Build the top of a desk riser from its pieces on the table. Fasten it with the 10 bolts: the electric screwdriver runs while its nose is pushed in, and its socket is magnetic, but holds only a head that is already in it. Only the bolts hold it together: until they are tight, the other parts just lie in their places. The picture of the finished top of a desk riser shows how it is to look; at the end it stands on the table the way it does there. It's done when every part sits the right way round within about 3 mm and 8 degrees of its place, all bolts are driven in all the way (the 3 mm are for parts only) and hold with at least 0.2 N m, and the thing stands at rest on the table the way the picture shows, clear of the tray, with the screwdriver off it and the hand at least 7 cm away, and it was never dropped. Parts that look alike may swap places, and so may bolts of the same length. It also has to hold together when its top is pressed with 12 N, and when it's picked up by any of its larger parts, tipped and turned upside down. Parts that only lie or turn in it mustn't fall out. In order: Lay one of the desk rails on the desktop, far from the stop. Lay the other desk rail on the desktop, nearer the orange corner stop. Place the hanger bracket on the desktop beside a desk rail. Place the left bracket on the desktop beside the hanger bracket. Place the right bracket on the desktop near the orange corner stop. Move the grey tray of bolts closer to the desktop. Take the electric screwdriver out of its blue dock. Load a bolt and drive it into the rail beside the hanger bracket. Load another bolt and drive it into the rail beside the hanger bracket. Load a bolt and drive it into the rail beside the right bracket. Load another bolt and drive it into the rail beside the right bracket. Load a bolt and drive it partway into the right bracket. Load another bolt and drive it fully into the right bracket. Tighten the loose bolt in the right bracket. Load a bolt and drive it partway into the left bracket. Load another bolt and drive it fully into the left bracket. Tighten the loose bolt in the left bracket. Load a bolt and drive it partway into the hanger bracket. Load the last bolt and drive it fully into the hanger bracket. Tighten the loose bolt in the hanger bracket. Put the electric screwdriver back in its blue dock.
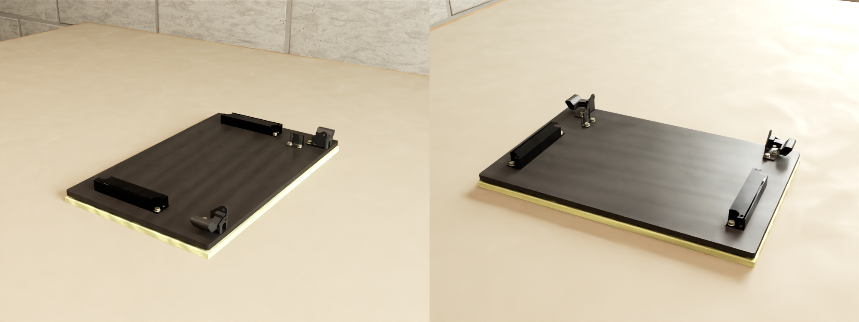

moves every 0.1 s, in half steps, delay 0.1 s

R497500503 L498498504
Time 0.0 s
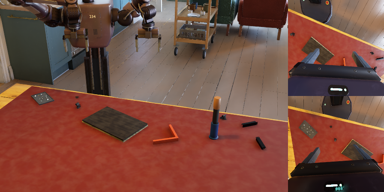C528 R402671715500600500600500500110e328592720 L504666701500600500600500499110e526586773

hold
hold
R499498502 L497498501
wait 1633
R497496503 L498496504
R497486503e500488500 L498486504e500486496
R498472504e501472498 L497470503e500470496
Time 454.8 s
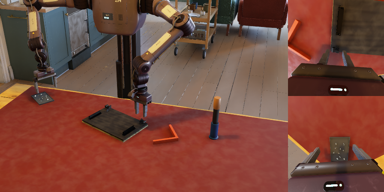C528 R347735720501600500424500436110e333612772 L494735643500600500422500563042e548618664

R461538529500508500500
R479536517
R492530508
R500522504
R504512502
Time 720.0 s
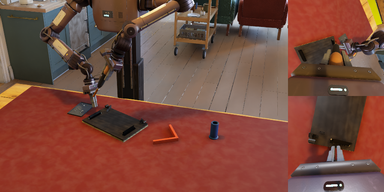C528 R424740676515595471478475406006e356655746 L447682650452587515458463583034e545588663

R414502543518434529500
R424502539518440523500
R440504533516450518500e480456461
R450506531513456514500e478430436
R454510526512462512500e484412417
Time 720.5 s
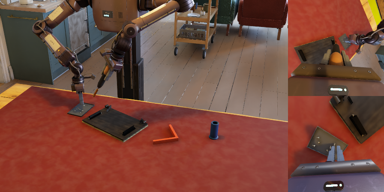C528 R406741685506599490529488405006e350646741 L447682650452587515458463583034e545588663

R457518525513466510500e500412410 L502498501
R463524521512472507500e516428418
R474528515508482506500e524458440
R485528509503492503500e522486464
R495522507
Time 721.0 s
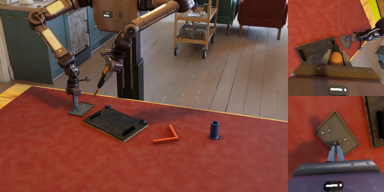C528 R397747690500600500552500415006e350627721 L447682649452587515458463583034e545588663

R499514502
R501506503
hold
hold
hold
hold
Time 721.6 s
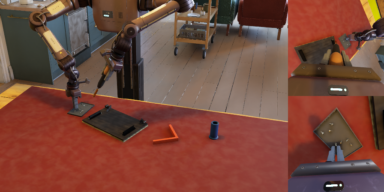C528 R397750690500600499553500415006e352627719 L447682650452587515458463583034e545589663

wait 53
R499500502
R499504502
R501508503e509500489
R503510503
R502508501
R501506503
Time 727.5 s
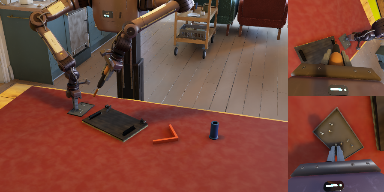C528 R397752690500600499553500415006e353627718 L447682650452587515458463583034e545589663

hold
R499500502
R499500502500500500494
hold
hold
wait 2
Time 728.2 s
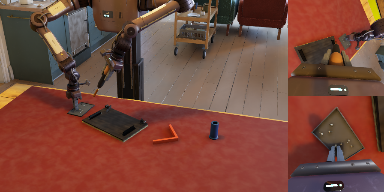C528 R397753690500600500553500415006e353628718 L448682650452587515458463583034e545589663

hold
hold
hold
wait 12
R502498501
R502490501
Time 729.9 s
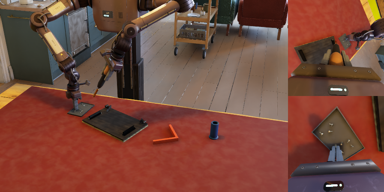C528 R397753690500600500553500415002e353628718 L447682650452587515458463583034e545589663

R502478501
R503466497499502497500
R508454491500508491500
R518448479498518484500
R528446466496528474500
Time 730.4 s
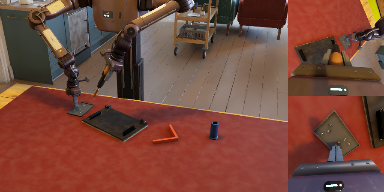C528 R398746689503600499550498414002e350624719 L448682650452587515458463583034e546589663

R538450453495538465500
R544450445499544458500
R545450441502546455500
R546450439503546453500
R548450440506544450500
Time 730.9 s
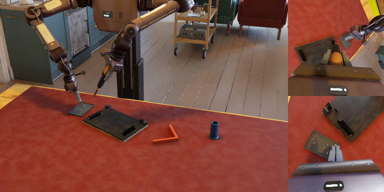C528 R408732675534594491513486402002e344622727 L447682650452587515458463583034e546589663

R548452444510540452500
R546462448511534459500
R545474456508526466500
R541488470505516478500
R536498483503508488500
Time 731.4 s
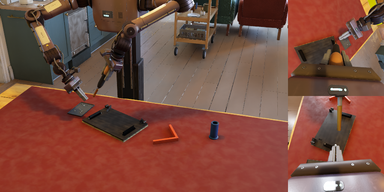C528 R421721660564574481474497403002e345627730 L447682650452587515458463583034e546589663

R524502491
R514504497
R506502501500502500500
hold
hold
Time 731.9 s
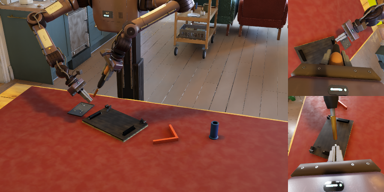C528 R427721657567571479470500404002e347630727 L448682650452587515458463583034e546589663

hold
hold
R500498500
hold
R501498503
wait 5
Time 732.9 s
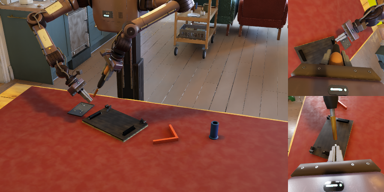C528 R427721657567571479470500405002e347630727 L447682650452587515458463583034e546589663

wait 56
L501498503
R501498503499500497500 L498500504
R501498503497500492500 L496506505
R500500500496500489500 L493510506
R500500500497500488500 L493512506
R502498501496500489500 L493510506
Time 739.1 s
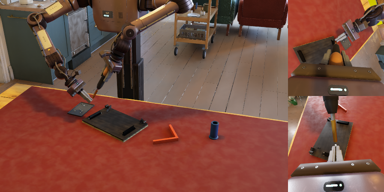C528 R427721656572566478470500404002e347632729 L446685650452587515458463583034e544590662

R500498504497500492500 L496508505
R500498504
hold
hold
hold
L501496503
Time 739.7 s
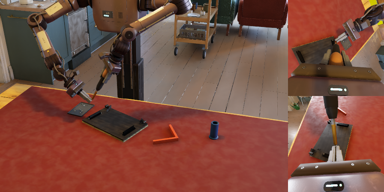C528 R427721657574563477470500404002e347633730 L445686651452587515458463583034e543591662

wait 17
L499498502
L499500502
L499500502
L499500502
L499500502502498501500
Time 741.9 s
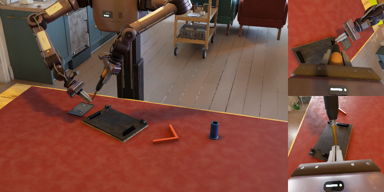C528 R427721657574563477470500404002e347633730 L445687651452587515458463583034e543591662

L498500504507488499500
L500498504512478497500
L501498503515470496500
L501498503518466495500
L501500503519464495500
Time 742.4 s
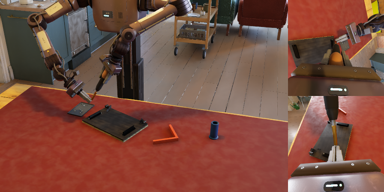C528 R426722657574563477470500405002e347633730 L445687651452587515443457570034e543592661

L501500503519464495500
L499498502519464495500e494506498
L499498502519464495500
L498500504519464495500
L500500504520464494500
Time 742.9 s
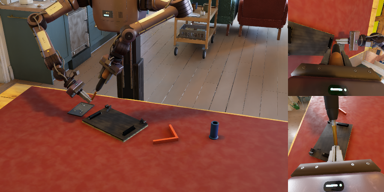C528 R426722657574563477470500404002e347633730 L445687650452587514421450536034e544594662

L498498504519464495500
L498498504519466495500
L500500504519466495500
L500500504519464495500
L500500504519464495500
